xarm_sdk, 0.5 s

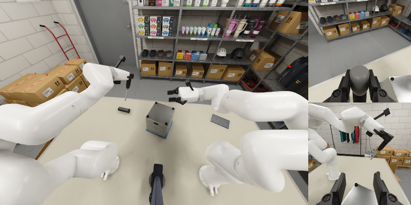R 390 -47 1136, -15 99 -6, 99 15 0, 55. L 504 248 1188, 77 -35 -53, -40 -91 0, 34. Camera -81 9 1568, 68 8 -73, 11 -99 0
right.set_servo_cartesian([390.2, -46.6, 1135.8, -179.0, -86.8, 97.5])
right.set_gripper_position(526)
left.set_servo_cartesian([504.4, 247.8, 1187.8, 179.5, -58.0, -23.4])
left.set_gripper_position(321)

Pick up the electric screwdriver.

right.set_servo_cartesian([390.7, -45.4, 1135.4, -177.3, -86.8, 95.6])
left.set_servo_cartesian([446.0, 185.7, 1191.7, 179.4, -68.5, -42.8])
left.set_gripper_position(189)
